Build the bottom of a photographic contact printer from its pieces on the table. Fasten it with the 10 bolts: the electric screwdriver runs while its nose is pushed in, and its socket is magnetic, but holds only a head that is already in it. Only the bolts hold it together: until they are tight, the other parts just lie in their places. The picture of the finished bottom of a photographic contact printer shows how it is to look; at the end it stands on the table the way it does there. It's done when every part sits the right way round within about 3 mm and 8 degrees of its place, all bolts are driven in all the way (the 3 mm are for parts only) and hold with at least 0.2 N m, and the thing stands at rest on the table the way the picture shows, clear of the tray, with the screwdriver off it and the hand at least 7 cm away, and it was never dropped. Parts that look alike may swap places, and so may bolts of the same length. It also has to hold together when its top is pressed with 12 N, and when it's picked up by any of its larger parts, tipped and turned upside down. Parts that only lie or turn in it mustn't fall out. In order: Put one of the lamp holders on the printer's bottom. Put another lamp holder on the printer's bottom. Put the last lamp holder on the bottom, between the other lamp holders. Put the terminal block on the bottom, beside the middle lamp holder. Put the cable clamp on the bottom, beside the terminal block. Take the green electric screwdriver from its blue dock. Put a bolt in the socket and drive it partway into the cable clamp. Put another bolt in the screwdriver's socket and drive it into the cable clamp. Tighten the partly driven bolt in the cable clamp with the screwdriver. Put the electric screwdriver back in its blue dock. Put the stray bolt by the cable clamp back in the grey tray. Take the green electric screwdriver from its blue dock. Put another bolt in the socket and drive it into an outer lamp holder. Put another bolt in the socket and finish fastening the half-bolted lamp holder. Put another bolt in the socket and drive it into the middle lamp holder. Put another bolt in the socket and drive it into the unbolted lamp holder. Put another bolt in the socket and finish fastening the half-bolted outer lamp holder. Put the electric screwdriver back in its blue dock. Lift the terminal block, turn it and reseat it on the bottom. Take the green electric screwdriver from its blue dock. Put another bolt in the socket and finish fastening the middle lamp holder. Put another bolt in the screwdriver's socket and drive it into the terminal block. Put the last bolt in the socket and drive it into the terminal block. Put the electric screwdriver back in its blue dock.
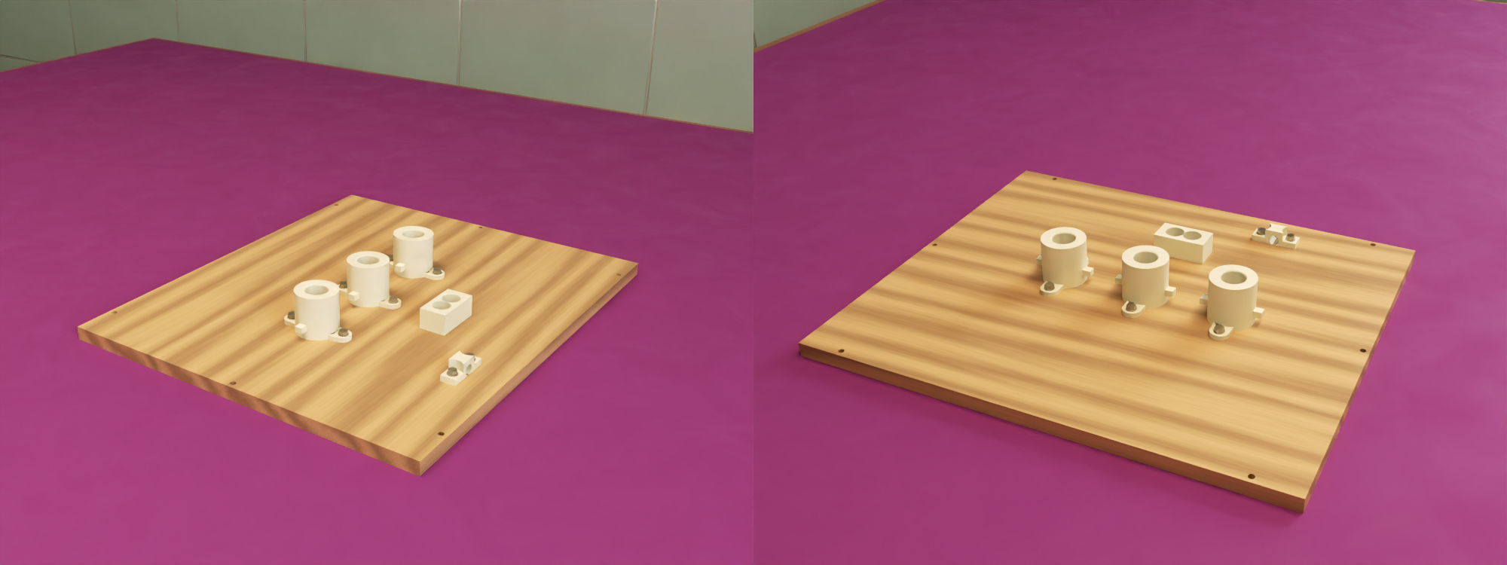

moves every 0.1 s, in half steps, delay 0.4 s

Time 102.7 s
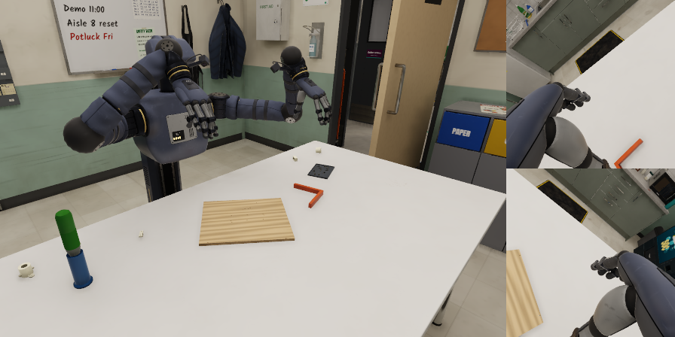C523 R462560459500600500568500426096t515488623i521606624m504606625r487607622l472604602e390559443 L548568513500600500432500573096t515512623i521394624m504394625r487393622l472396602e542579583

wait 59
Ri499500500m500493500r500499500
Ri497500500m500467494r500480501l501492504
Ri495500500m501445473r501448487l503463506
Ri495500500m502451457r502438457l507439486
Rm502474462r502460448l506448460
Rm501493480r502488462l504475456
Rm501497492r501499488l500497472
Rm500499494r500500498l500500492
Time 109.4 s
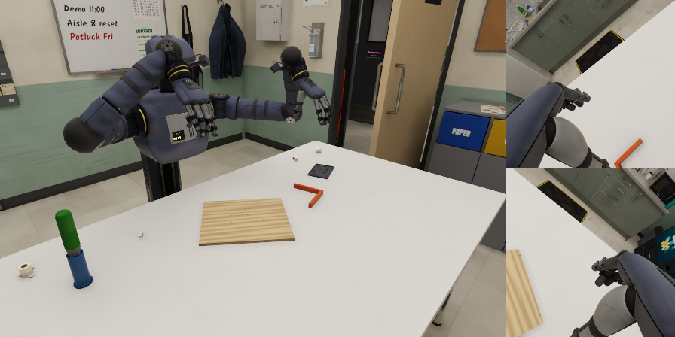C523 R462560459500600500568500426085t515488623i518605624m504570617r488580621l473590608e390559443 L548568513500600500432500573096t515512623i521394624m504394625r487393622l472396602e542579583

Rm500500496r500500498l501500498
R500498500r500500498l501500498 L500498500
R500486500r500500498l500500498 L500486500
R500470500r500500498l500500499e500470500 L500470500e500470500
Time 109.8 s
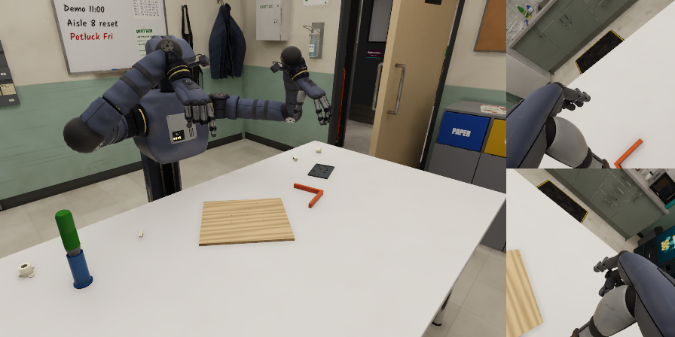C523 R462560459500600500568500426072t515488623i515605624m506544578r490540569l479538564e390559443 L548568513500600500432500573096t515512623i521394624m504394625r487393622l472396602e542579583

R498456501l500501499e497452499 L498456501e500454504
R498446501e498442496 L498444501e500444504
R498442501e501442497 L498442501e500442500
R500442500e501440497 L500442500e500442500
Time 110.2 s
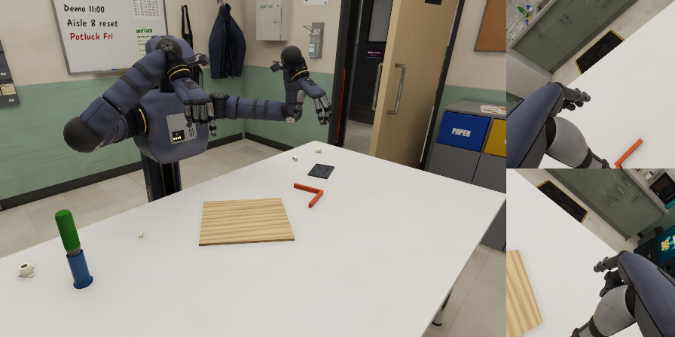C523 R462559459500600500568500426072t515488623i515605624m506543574r490540567l479538560e390559444 L548567513500600500432500573096t515512623i521394624m504394625r487393622l472396602e542579582

R500448500e500444496 L500448500e500448500
R500458500e502456495 L500458500e499458503
R500472500 L500472500
Re502486495
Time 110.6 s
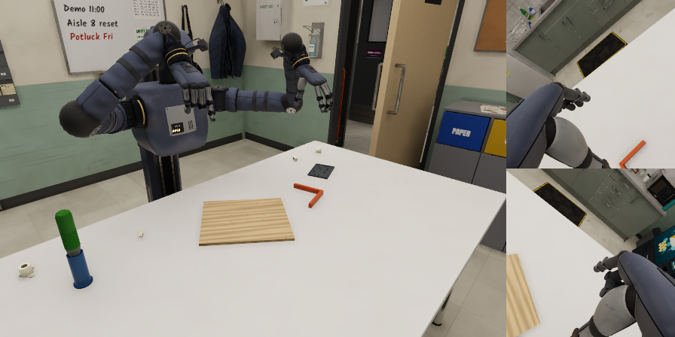C523 R462548459500600500568500426072t515488623i515605624m506543574r490540566l479539559e390548444 L548556513500600500432500573096t515512623i521394624m504394625r487393622l472396602e542567582

hold
hold
R498500501
hold
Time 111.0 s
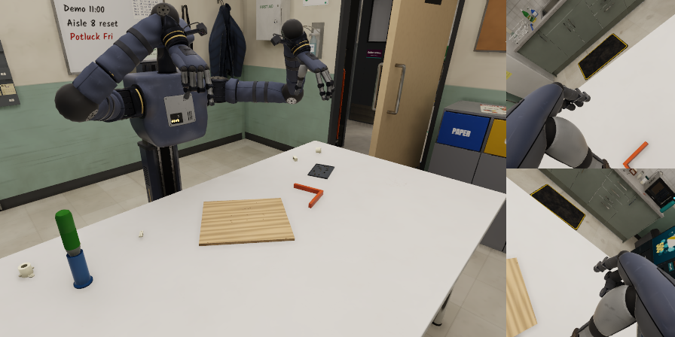C523 R462539459500600500568500426072t515488623i515605624m506543574r490540566l479539559e390539444 L548547513500600500432500573096t515512623i521394624m504394625r487393622l472396602e542558583

hold
hold
R501500502
R503502505504500498500
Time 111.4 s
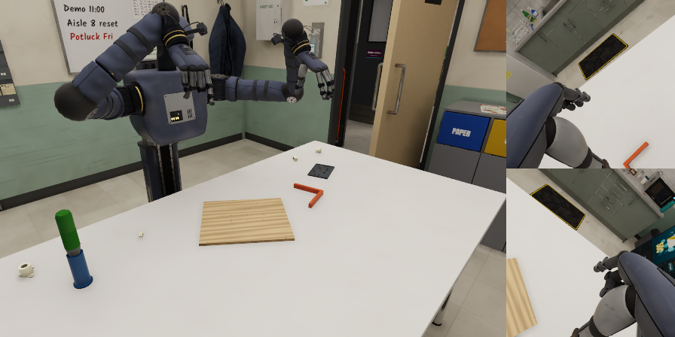C523 R462539459500600500568500426072t515488623i515605624m506543574r490540566l479539559e389538444 L548547513500600500432500573096t515512623i521394624m504394625r487393622l472396602e542558583

R506504508509500495500
R509506513512502494500e495502498
R512508519516504492500
R513510525521504489500e490504498
R516512530527504486500e487508498
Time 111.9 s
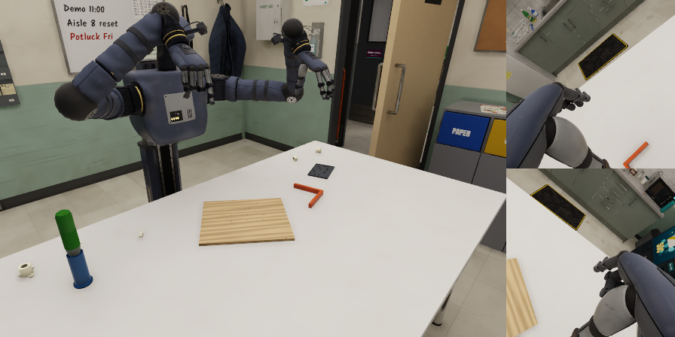C523 R462539460500600501568501426072t515488623i515605624m506543574r490540566l479539559e390538444 L548547513500600500432500573096t515512623i521394624m504394625r487393622l472396602e542557583

R516512535531506486500e487508496
R517512541537508485500e487510498
R518510547545510486500e485512497
R516506553550512488500e485514497
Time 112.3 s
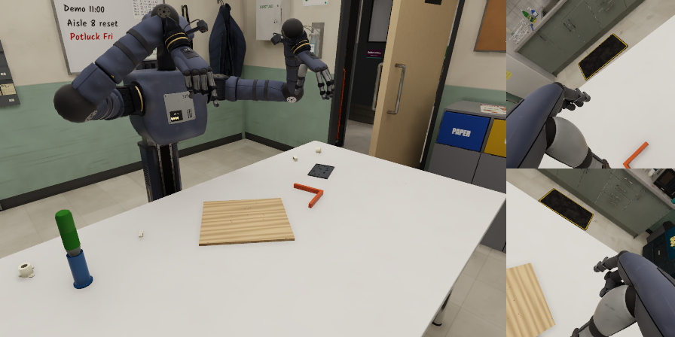C523 R465541464507599513566505425072t515488623i515605624m506543574r490540566l479539559e389539443 L548547513500600500432500573096t515512623i521394624m504394625r487393622l472396602e542557583

R514500558554514488500e485512497
R513498559562516490500e480516497
R511492560569520494500e479516495
R509484561575522497500e480516497
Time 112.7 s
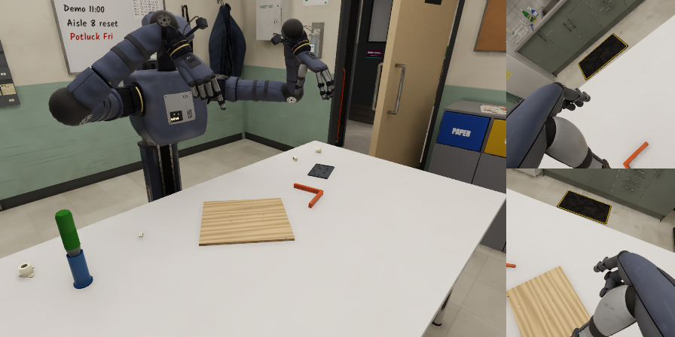C523 R469543474518591538563519425072t515488623i515605624m506544574r490540566l479539559e386541443 L548547513500600500432500573096t515512623i521394624m504394625r487393622l472396602e542558583

R506476560582524502500e476516497
R504472555588526509500e476520497
R502462546593528515500e474518498
R500456538599528521500e472520499
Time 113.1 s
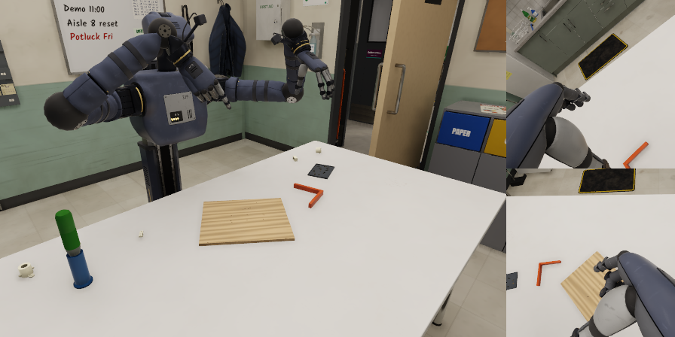C523 R473542488531564570556547432072t515488623i515605624m506544574r490540566l479539559e382544442 L548547513500600500432500573096t515512623i521394624m504394625r487393622l472396602e542557583

R502452526604528527500e473520500
R504450512608528534500
R504450498613526540500e471520501
R504450487618524545500
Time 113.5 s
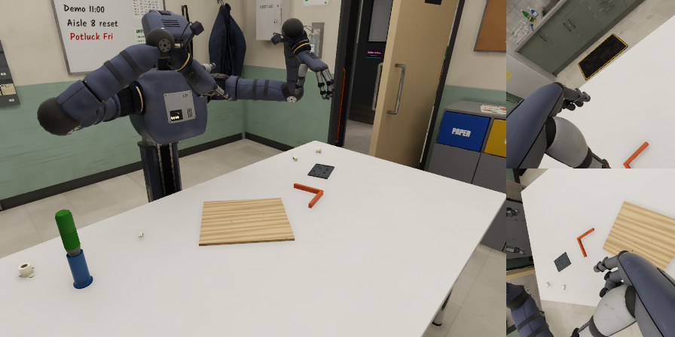C523 R474534500545515588542584465072t515488623i515605624m506544574r490540566l479539559e378547441 L548547513500600500432500573096t515512623i521394624m504394625r487393622l472396602e542557583

R508452471621524547500
R508450455626522547500e468514503
R508450437628520542500
R503450424622520531500
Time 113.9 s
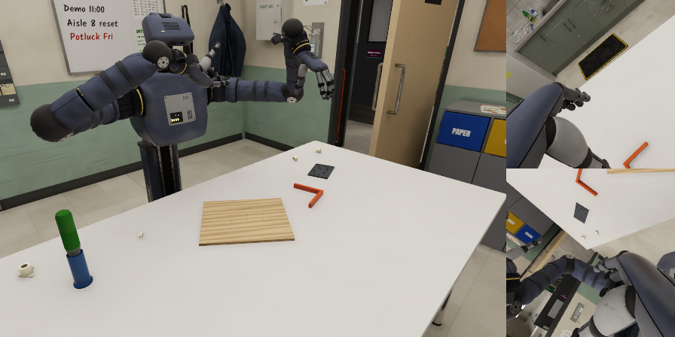C523 R476521503565464566518593532072t515488623i515605624m506544574r490540566l479539559e372551442 L548547513500600500432500573096t515512623i521394624m504394625r487393622l472396602e542558583

R500454414611522523500
R496462410601526517500
R491474405595530514500
R486494404591530514500e472504508
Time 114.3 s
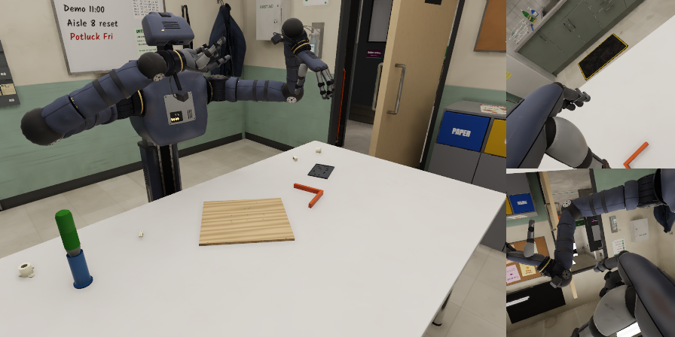C523 R478510491588454512505534594072t515488623i515605624m506544574r490540566l479539559e365554442 L548546513500600500432500573096t515512623i521394624m504394625r487393622l472396602e542557583

R481512406588530513500
R478532410585530517500
R474546419583530518500 L500498500
R468560429580532519500
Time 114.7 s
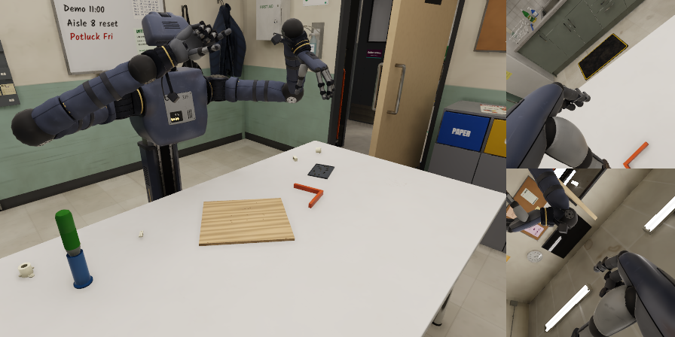C523 R478503470591477466523461589072t515488623i515605624m506544574r490540566l479539559e358554444 L548547513500600500432500573096t515512623i521394624m504394625r487393622l472396602e542558583

R461572442575532519500
R455578451572532521500
R449582463568532523500
R445584477562532524500e483502507
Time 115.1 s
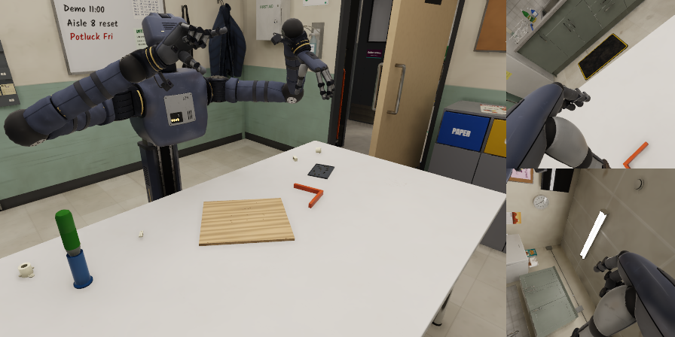C523 R473511450582517445545421542072t515488623i515605624m506544574r490540566l479539559e353555445 L548547512500600500432500573096t515512623i521394624m504394625r487393622l472396602e542558583

R442582487558532524500
R441580495553530524500
R437574501547530525500
R435568509543528527500
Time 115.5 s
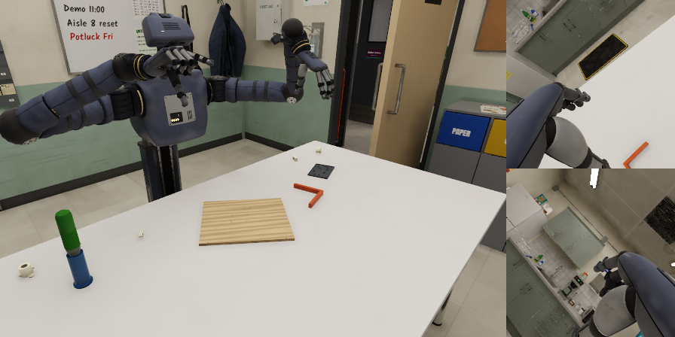C523 R463529440563558449561422486072t515488623i515605624m506544574r490540566l479539559e347554447 L548547513500600500432500573096t515512623i521394624m504394625r487393622l472396602e542558583

R435562514538528525500
R439554516533526525500
R442548519530522523500
R444540518525520523500
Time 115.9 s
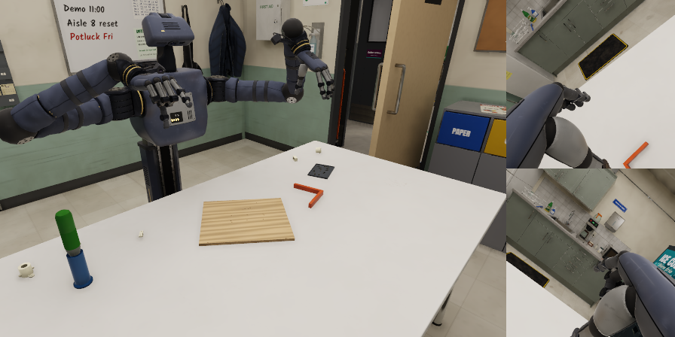C523 R449547439541584466564446445072t515488623i515605624m506544574r490540566l479539559e343555449 L548547513500600500432500573096t515512623i521394624m504394625r487393622l472396602e542558583

R448532518522518520500
R455526517518516518500
R461522516515514517500
R466516513512510514500
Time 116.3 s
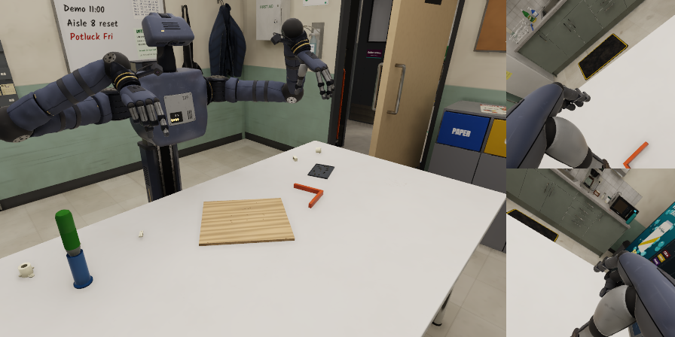C523 R435560443520596483558474423072t515488623i515605624m506544574r490540566l479539559e340554451 L548547513500600500432500573096t515512623i521394624m504394625r487393622l472396602e542558583

R474512511508508512500
R481508507505506509500
R491504505503504505500e505506497
R496502502 Le500496504
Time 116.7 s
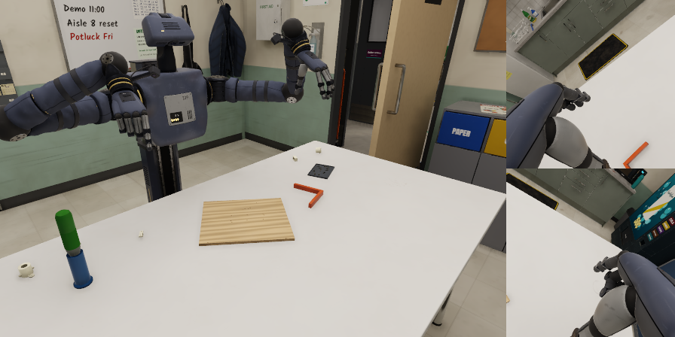C523 R424566447506600496550493414072t515488623i515605624m506544574r490540566l479539559e338554452 L548547513500600500432500573096t515512623i521394624m504394625r487393622l472396602e542558583

Re504504498
hold
hold
hold
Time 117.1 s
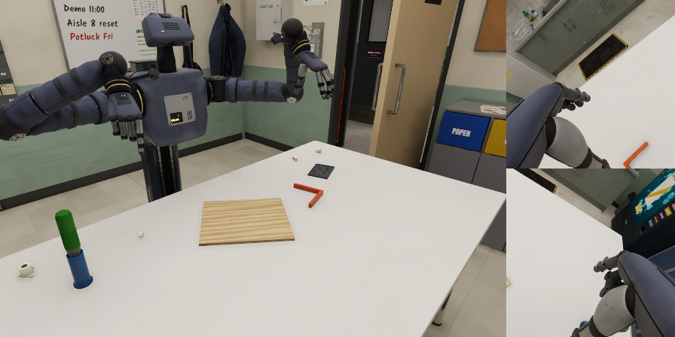C523 R420568449500600500546500411072t515488623i515605624m506544574r490540566l479539559e337554452 L548547513500600500432500573096t515512623i521394624m504394625r487393622l472396602e542558582

hold
hold
hold
hold
